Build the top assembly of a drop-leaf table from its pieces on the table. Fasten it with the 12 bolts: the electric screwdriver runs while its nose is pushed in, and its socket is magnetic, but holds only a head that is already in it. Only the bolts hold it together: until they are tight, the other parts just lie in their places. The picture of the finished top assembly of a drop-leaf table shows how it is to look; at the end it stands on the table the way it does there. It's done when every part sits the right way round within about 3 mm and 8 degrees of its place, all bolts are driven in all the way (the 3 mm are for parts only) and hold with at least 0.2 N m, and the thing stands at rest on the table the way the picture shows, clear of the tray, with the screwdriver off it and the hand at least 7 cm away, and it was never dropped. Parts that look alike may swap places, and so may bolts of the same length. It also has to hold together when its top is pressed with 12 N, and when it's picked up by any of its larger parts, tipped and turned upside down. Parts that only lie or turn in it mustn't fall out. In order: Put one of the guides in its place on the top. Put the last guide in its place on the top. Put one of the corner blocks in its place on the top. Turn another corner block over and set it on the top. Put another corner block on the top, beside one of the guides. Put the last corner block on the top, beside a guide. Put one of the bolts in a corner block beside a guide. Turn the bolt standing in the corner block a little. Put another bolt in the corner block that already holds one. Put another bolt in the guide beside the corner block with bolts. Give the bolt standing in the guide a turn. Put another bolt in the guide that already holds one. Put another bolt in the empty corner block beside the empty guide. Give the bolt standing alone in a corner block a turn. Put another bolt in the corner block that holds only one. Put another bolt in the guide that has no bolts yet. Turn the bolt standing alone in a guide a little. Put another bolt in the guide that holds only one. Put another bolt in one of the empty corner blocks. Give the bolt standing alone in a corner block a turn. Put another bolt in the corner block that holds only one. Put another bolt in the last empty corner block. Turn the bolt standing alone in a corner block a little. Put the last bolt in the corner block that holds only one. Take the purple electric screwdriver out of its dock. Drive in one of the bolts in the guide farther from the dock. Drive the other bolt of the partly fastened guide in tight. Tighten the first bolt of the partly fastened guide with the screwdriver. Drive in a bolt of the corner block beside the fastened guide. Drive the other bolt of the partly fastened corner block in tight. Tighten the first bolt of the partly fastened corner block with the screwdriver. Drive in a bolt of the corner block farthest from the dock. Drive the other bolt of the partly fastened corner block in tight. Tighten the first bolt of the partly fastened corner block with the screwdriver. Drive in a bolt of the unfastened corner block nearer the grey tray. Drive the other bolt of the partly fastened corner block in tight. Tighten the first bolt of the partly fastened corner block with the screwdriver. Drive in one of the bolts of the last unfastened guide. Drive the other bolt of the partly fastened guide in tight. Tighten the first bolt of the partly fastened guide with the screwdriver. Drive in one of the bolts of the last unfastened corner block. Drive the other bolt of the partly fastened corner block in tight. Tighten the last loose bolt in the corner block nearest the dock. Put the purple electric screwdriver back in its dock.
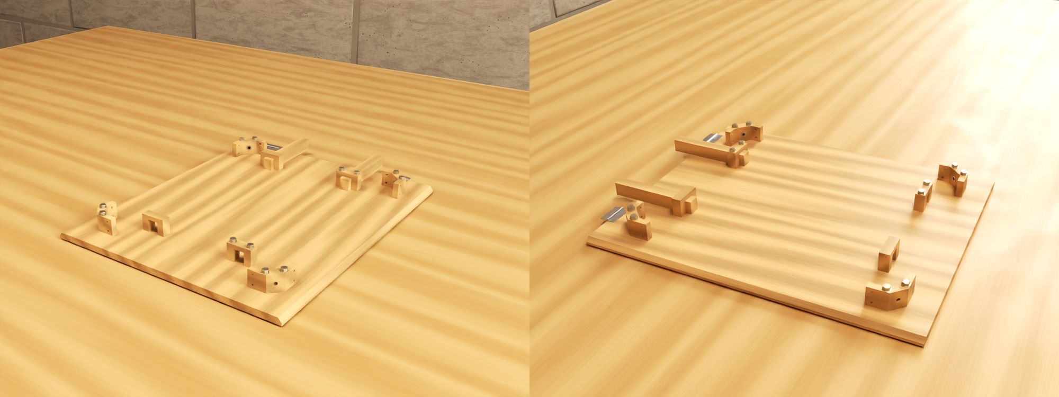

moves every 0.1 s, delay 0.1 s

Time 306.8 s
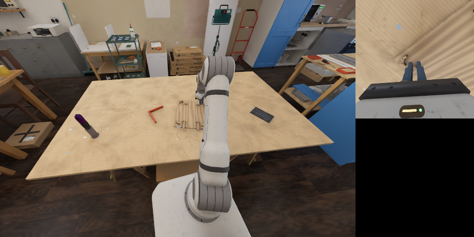C547 R549655435512599510441515421010e536546351 E486548

R556499484507523498500
R557499484508524499500
R556499484508523499500
R556499484508523500500
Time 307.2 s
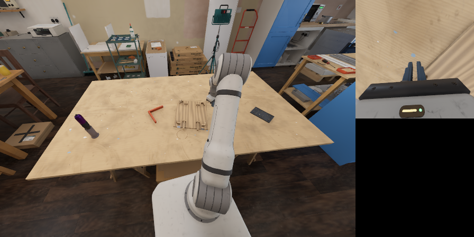C547 R572655429518597515419524446010e545543346 E486548

R556499485509523500500
R556498485510523500500
R555498484509523500500
R555498484509523500500
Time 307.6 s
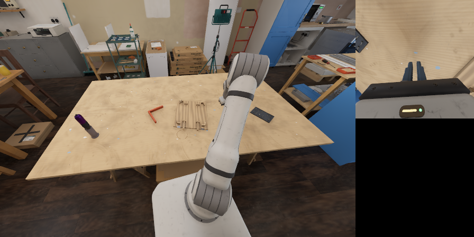C547 R595654422524595520406528479010e555542342 E486548

R555498484510522501500
R556498484511522501500
R556498483511522501500
R555499484511522501500
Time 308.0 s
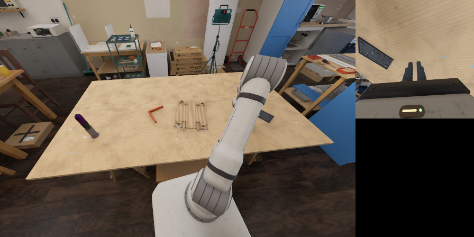C547 R620653415530592525405526518010e565542338 E486548

R555498483511522502500
R556499484512521502500
R556499484512521502500
R555499484512521502500
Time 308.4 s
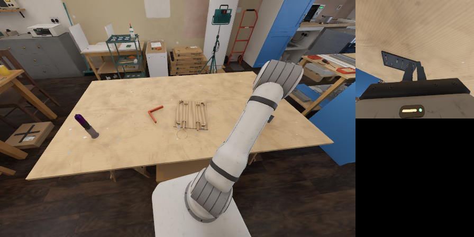C547 R640653409535589528413520546010e575545334 E486548

R553499484513520503500
R547502485512517502500
R539507488509514502500
R525512493506509501500
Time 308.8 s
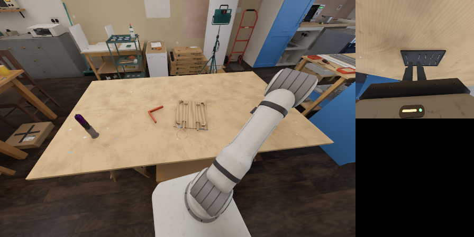C547 R664653402541585534432504573010e585550330 E486548

R513516497503505501500
R505512499501502500500
hold
hold
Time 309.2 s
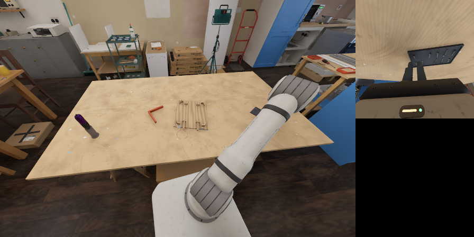C547 R671659400543584534439499579010e590555331 E486548

hold
hold
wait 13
R500505500500499500500
R501512501500497500500
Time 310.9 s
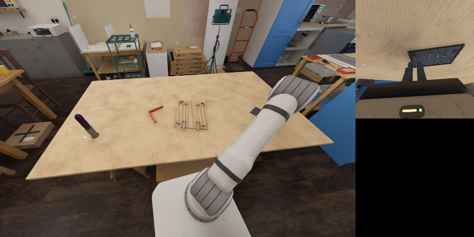C547 R671659400543583534438499579010e590555331 E486548

R502514501500497500500
R502510500500498500500
R500504500
R498502501
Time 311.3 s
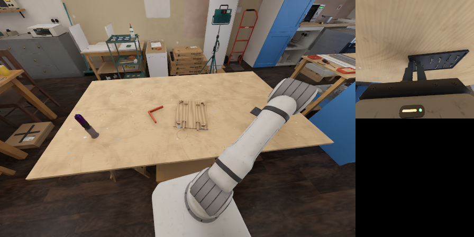C547 R672663400542583536436500577010e591557331 E486548

R498501503
R498500503
hold
R499500500
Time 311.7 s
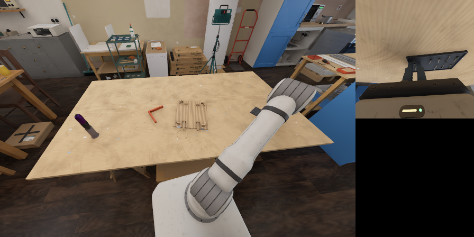C547 R671664401542583536436500577010e591558332 E486548

R499501500
R500502500
R500503500
R500503500
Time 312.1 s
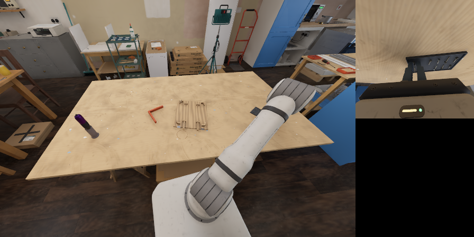C547 R671664401542583536436500577010e591558332 E486548

R500503500
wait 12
R500501500500500500490
hold
hold
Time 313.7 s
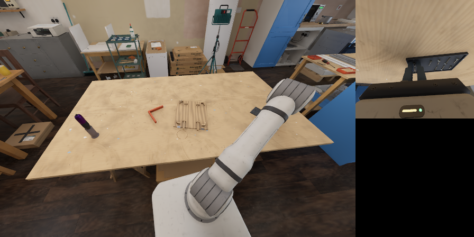C547 R671665401542583536436500577010e591558332 E486548

hold
hold
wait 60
R499495500500499500500
R497485501
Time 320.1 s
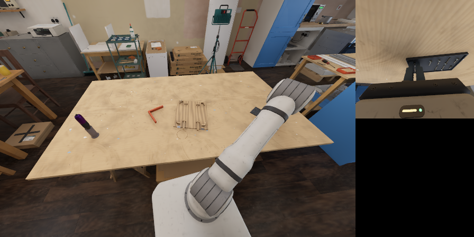C547 R671665401542583536436500577006e591558332 E486548

R486481504496495497500
R470485507492491494500
R456492511488487491500
R450494513486485490500
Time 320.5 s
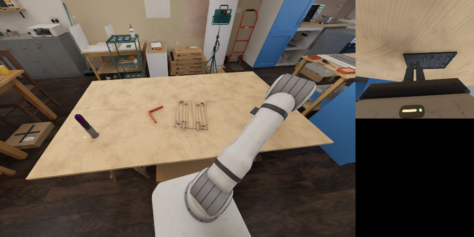C547 R665659403543583534431506572006e587553332 E486548

R448496514485483489500
R448497514485483489500
R447497514484483490500
R446498514484484491500
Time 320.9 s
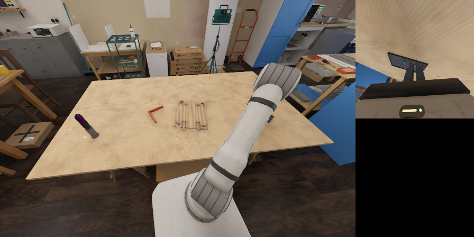C547 R644657408549583528419530551006e574547337 E486548

R446498514484484491500
R446498514483484491500
R447497514483483491500
R447496515483484492500
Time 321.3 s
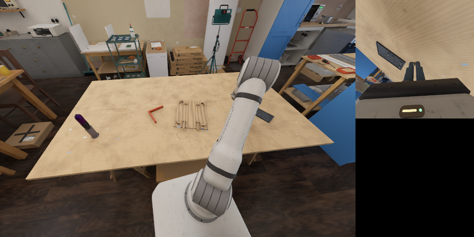C547 R622656414554582521416549523006e561544342 E486548

R448496514483484493500
R447496514482484493500
R447497514482484493500
R446497514482485493500
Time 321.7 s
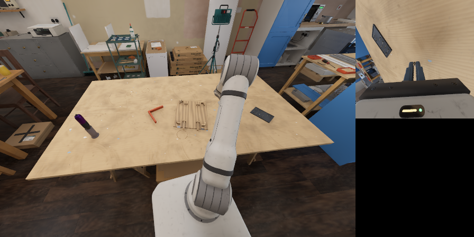C547 R601655419559580514421560490006e548544347 E486548

R447498515481485494500
R447497515481485494500
R447497515481485495500
R446496514481485495500
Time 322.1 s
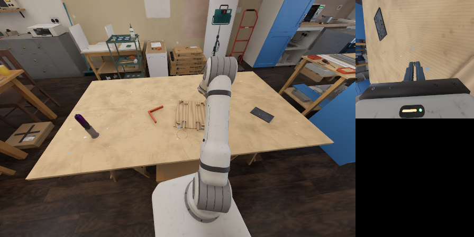C547 R582654425563577508430561462006e535548352 E486548

R446496514481486495500
R446497514481486495500
R446497514480486496500
R447496514480486497500
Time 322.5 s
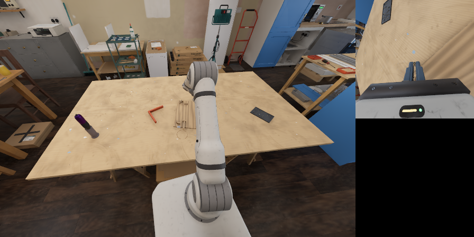C547 R557652431569573500448549430006e522554357 E486548

R447496514480486497500
R447496514479487497500
R447497514479487497500
R448497514479487497500
